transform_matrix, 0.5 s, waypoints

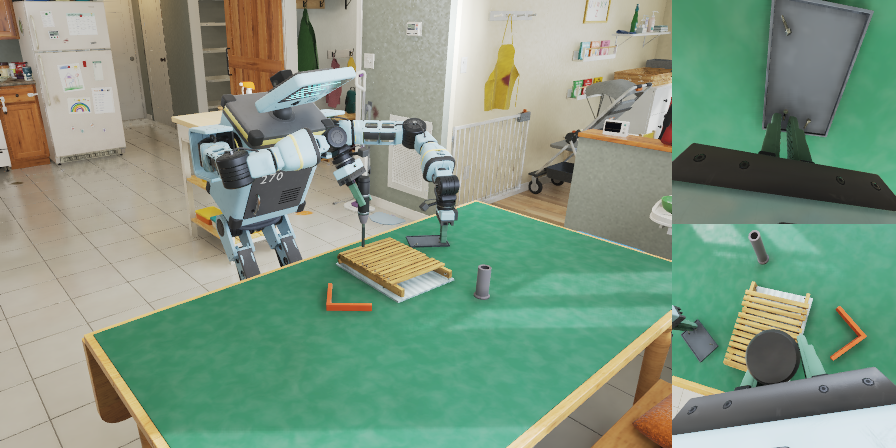R 568 1 267, 46 22 -86, 42 -91 -1, 36. L 553 409 21, 0 0 -100, -77 64 0, 10. Base. Camera 1716 -1017 804, -73 57 -37, 62 78 0
right matrix: 0.779 0.424 0.462 0.568 0.360 -0.905 0.224 0.001 0.513 -0.008 -0.858 0.267; gripper: 0.036
left matrix: -0.635 -0.772 0.004 0.553 -0.772 0.635 0.004 0.409 -0.006 -0.001 -1.000 0.021; gripper: 0.010
base: 0.000 0.000 0.000

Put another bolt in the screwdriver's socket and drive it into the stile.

right matrix: 0.778 0.424 0.463 0.567 0.360 -0.905 0.224 0.001 0.514 -0.008 -0.857 0.268; gripper: 0.026
left matrix: -0.635 -0.772 0.005 0.553 -0.772 0.635 0.005 0.408 -0.006 -0.001 -1.000 0.016
